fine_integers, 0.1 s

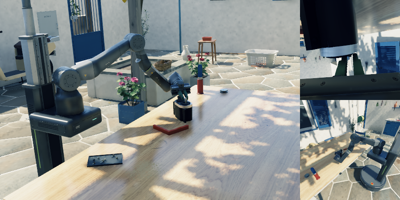R 532 421 871, 64 -73 -25, 75 66 2, 12. Base. Camera 1391 -1274 1441, -52 80 -29, 85 53 -5
53178,42094,87132,7831,16866,-5808,1227,0,0,0

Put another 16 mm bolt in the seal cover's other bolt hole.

53187,42068,87431,7840,16871,-5793,1227,-2,16,1
